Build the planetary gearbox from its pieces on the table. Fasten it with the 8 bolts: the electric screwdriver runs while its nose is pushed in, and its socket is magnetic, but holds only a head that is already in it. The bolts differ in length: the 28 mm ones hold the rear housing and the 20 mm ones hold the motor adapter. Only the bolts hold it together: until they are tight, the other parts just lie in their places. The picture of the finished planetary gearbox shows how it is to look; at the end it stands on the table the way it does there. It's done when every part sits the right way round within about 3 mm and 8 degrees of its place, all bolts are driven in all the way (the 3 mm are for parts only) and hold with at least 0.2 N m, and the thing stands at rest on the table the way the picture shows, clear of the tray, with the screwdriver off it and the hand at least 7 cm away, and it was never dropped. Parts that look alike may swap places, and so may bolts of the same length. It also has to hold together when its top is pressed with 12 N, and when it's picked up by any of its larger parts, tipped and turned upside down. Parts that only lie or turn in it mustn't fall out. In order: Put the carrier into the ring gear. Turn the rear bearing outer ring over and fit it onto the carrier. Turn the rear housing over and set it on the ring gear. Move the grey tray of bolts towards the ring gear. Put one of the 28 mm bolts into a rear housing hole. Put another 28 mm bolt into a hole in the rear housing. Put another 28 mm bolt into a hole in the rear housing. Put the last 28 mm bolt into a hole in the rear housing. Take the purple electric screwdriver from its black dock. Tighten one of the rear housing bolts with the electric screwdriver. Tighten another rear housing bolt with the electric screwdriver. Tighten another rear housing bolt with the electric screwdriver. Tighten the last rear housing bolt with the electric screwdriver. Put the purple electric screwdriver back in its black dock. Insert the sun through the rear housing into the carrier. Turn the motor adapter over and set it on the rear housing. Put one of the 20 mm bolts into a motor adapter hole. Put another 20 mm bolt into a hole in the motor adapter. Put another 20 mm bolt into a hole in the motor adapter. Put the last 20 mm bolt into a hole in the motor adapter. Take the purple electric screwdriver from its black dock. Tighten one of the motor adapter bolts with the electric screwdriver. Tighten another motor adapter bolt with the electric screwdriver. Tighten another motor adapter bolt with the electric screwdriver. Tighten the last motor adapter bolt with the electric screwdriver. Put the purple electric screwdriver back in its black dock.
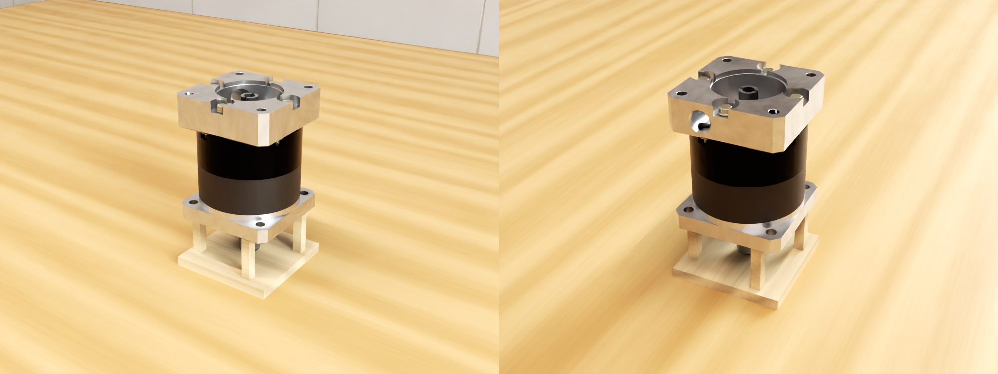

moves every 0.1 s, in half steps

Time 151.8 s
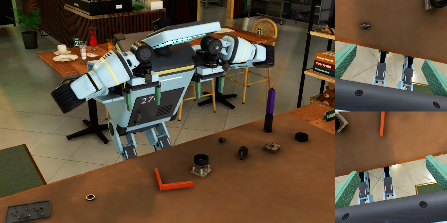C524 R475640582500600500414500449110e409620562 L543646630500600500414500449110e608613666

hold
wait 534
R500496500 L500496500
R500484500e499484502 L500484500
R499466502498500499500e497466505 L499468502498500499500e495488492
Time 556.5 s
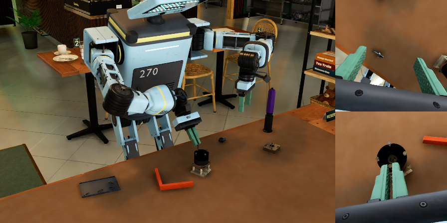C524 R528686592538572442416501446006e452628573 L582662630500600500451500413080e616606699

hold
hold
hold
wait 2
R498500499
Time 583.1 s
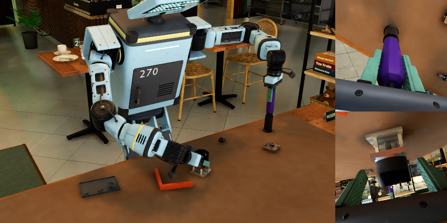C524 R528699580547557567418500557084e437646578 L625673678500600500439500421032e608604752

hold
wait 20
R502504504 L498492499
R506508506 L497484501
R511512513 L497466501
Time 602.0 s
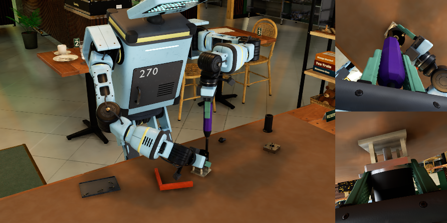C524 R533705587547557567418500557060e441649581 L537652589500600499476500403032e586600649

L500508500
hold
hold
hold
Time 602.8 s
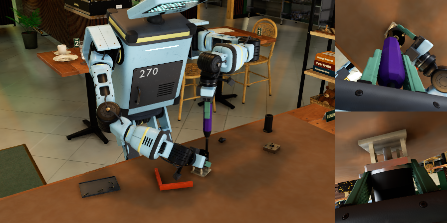C524 R533705587547557567418500557060e441649581 L537652589501600500476500403032e586600649

L501506498
L501508498
hold
hold
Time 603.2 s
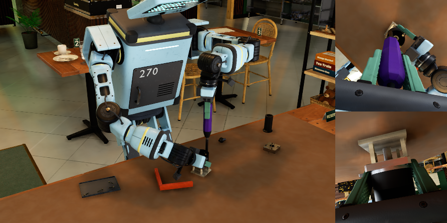C524 R533705587547557567418500557060e441649581 L537653589500600500476500403032e586601649

hold
hold
L500508500
hold
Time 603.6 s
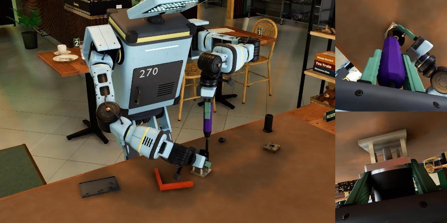C524 R533705587547557567418500557060e441649581 L537653589500600500477500403032e586601649

hold
hold
hold
hold
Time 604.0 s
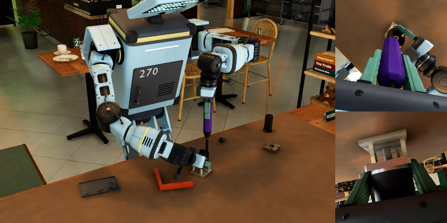C524 R533705587547557567418500557060e441649581 L537653589501600500476500403032e586601649

hold
hold
hold
hold
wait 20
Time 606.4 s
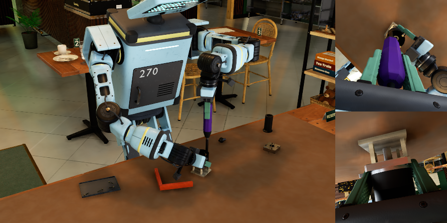C524 R533705587547557567418500557060e441649581 L537653589501600500476500403032e586601649

hold
hold
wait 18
L500506500
L500504500
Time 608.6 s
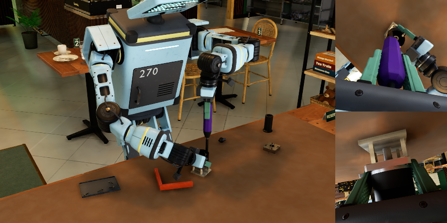C524 R533705587547557567418500557060e441649581 L537653589501600500476500403032e586601649

L500500500
L500496500
L498492499
L498484499
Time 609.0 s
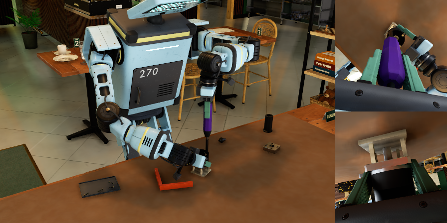C524 R533705587547557567418500557060e441649581 L537652589501600500476500403032e586600649

L496476495
L491474492
L483482485
L477490476499500502500
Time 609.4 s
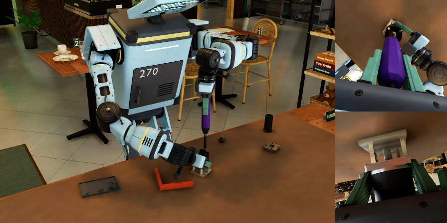C524 R533705587547557567418500557060e441649581 L535647586500600500476500403032e584598647

L473496474
L474500477
L476500481e474494484
L483500485
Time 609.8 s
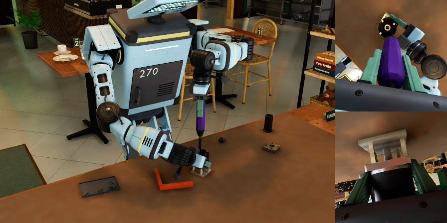C524 R533705587547557567418500557060e441649581 L529647582500600500476500403032e578598643

L489498491
hold
L498498499
hold
L500498500502500501500
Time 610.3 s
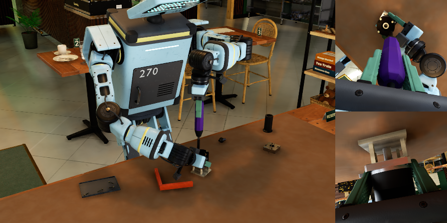C524 R533705587547557567418500557060e441649581 L528647581500600499476499403032e576598642

hold
hold
hold
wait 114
L497500501
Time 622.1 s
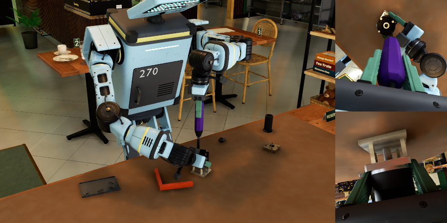C524 R533705587547557567418500557060e441649581 L528647581499600500476500403032e576598642

L495500501
L495502501
L495502501
L495502501
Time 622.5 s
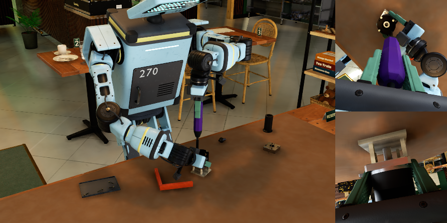C524 R533705587547557567418500557060e441649581 L527648581499600500476500403032e575598642

L495502501
L497504501
L500504500
L502502501
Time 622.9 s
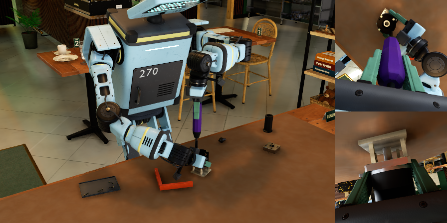C524 R533705587547557567418500557060e441649581 L526649582499600500476500403032e575599641

L502502501
L501502498
L501502498
L500504500
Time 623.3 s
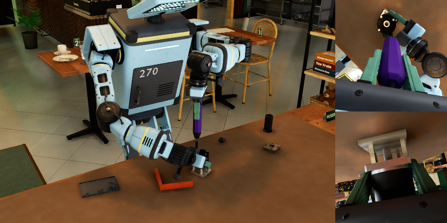C524 R533705587547557567418500557060e441649581 L527650582499600500476500403032e575599641

L502506501
L503508499
L503508499
L501510498500500500500
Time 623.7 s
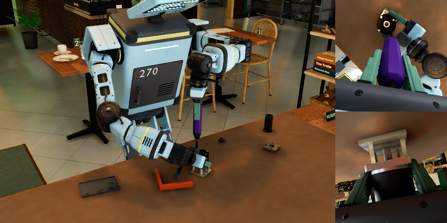C524 R533705587547557567418500557060e441649581 L527651582499600500476500403032e575600642

L500508500
L500508500
L501510498
hold
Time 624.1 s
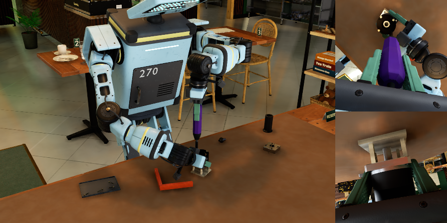C524 R533705587547557567418500557060e441649581 L527651582499600500476500403032e575600642

L500508500
hold
hold
hold
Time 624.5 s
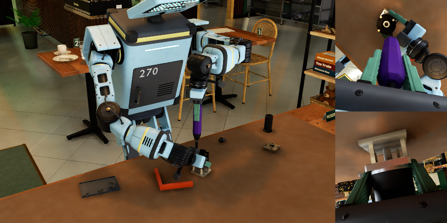C524 R533705587547557567418500557060e441649581 L527651582499600500476500403032e575600642

hold
hold
L500508500
hold
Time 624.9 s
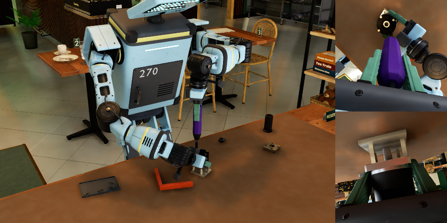C524 R533705587547557567418500557060e441649581 L527651582499600500476500403032e575600642

hold
L502508501
hold
hold
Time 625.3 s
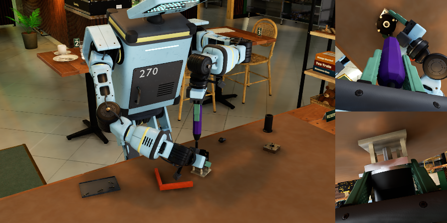C524 R533705587547557567418500557060e441649581 L527652582499600500476499403032e576600642

L500508500
hold
hold
L500508500
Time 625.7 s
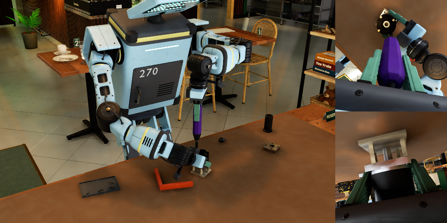C524 R533705587547557567418500557060e441649581 L527652582499600500476499403032e576600642

hold
hold
L501508498
hold
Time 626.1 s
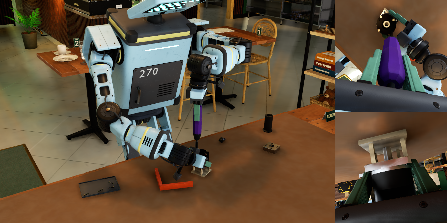C524 R533705587547557567418500557060e441649581 L527652582499600500476500403032e576600642

hold
hold
hold
L501508498
